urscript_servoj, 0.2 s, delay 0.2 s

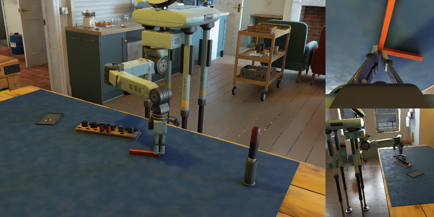R joints 6 94 -91 83 -86 89 -48, 703 343 37, 0 0 -100, -82 -57 0, 6. Torso joints 606. Base. Camera 1718 994 707, -79 -49 -37, -54 84 2
servoj([0.0990, 1.6327, -1.5944, 1.4445, -1.5083, 1.5540, -0.8307])
rq_move(242)
set_torso([0.606])
set_base([0.000, 0.000, 0.0000])

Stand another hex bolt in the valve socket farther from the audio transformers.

servoj([0.1502, 1.6064, -1.5452, 1.4655, -1.4860, 1.5298, -0.8458])
rq_move(229)
set_torso([0.600])
